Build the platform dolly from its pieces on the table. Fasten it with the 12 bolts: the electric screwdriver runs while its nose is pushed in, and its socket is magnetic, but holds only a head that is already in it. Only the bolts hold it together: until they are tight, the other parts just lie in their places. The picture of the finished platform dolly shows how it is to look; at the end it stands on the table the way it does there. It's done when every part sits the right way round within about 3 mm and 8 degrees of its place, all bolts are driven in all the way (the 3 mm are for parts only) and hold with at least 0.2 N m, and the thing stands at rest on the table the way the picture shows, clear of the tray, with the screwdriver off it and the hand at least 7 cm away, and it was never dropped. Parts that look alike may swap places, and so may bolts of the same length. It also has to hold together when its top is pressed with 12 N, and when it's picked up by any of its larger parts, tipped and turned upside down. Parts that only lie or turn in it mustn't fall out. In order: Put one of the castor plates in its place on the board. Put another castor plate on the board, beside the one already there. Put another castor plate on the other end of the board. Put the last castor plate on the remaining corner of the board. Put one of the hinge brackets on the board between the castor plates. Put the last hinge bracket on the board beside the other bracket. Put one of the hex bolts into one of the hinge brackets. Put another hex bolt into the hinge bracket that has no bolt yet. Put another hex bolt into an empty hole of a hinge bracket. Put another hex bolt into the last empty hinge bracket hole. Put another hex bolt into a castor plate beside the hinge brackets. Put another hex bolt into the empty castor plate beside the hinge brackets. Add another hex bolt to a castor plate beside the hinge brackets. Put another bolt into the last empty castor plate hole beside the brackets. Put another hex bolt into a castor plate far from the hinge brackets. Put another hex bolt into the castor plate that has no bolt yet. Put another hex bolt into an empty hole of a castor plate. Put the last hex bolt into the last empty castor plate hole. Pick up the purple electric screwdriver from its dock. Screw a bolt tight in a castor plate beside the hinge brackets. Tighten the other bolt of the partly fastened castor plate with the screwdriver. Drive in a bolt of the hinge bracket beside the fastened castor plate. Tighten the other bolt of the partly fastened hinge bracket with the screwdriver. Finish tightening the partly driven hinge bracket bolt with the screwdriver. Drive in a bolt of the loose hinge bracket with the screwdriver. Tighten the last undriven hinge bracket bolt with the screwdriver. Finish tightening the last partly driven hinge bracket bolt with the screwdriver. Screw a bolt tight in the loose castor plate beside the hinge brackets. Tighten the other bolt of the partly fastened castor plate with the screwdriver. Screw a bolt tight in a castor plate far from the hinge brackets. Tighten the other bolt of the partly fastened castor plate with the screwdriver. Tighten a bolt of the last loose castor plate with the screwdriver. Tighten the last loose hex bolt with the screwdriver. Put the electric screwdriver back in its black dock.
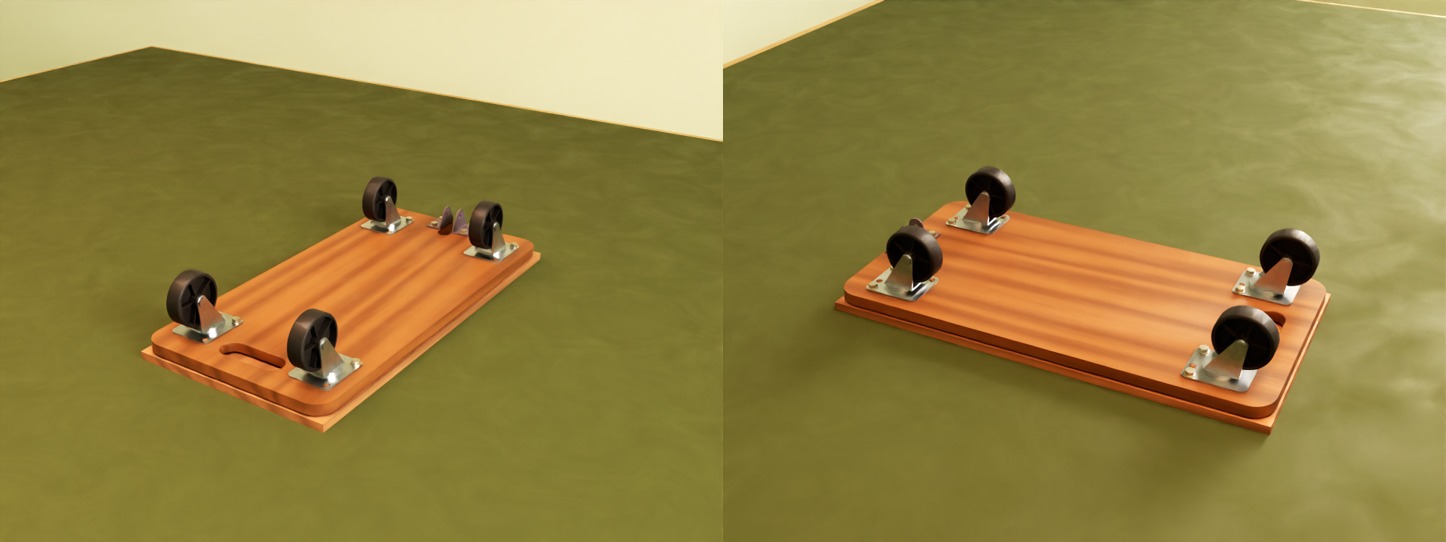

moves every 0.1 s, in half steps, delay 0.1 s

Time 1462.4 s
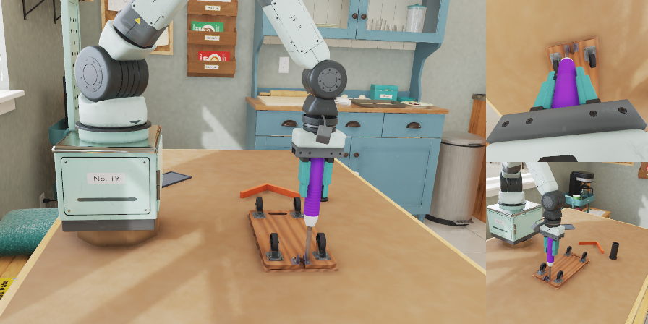C516 R539580461499600499401499489032e487459460

hold
hold
hold
hold
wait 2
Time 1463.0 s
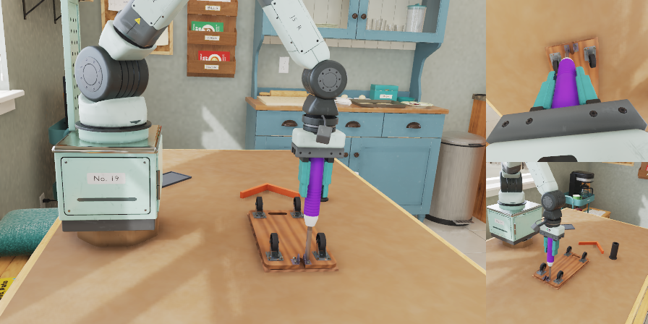C516 R539580461499600499401499489032e487459460

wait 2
R506502508493500503500
R514500520485500510500
R517502527481500511500
R517504525481500511500
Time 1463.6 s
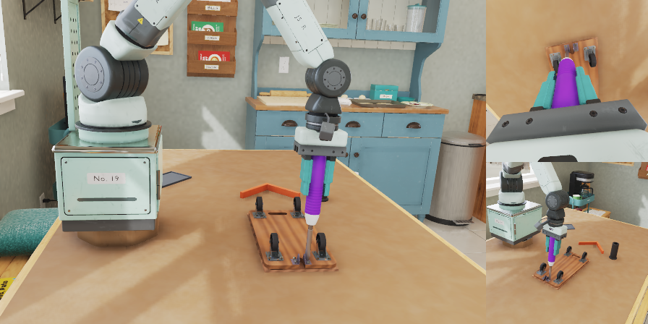C516 R541579464494599492401493489032e491460467

R518506523481500511500
R517506521483500510500
R514504520485500510500
R511504519484500508500
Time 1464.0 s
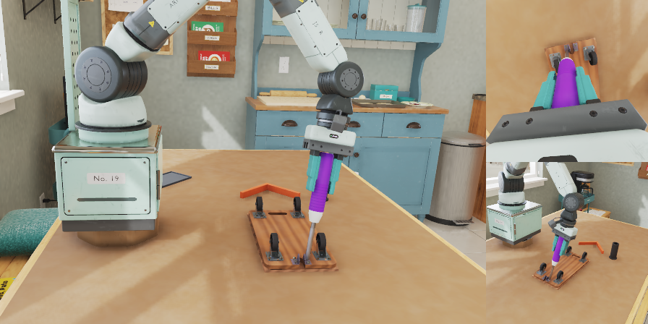C516 R545580468485597478402483491032e498465476

R511504519484500508500
R512504516486500509500
R511502514488498508500
R509502514487498506500
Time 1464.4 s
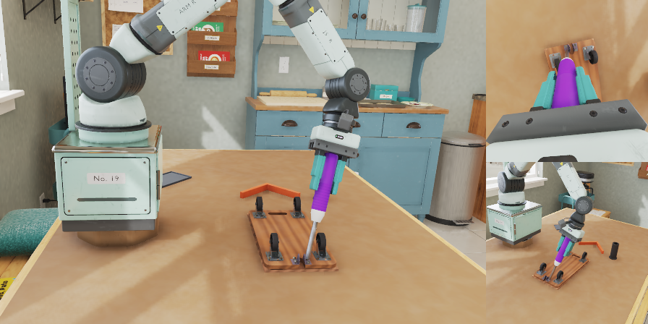C516 R547582473478592467403475494032e503470483

R507498510489500505500
R505496506
R503494505496500502500
hold
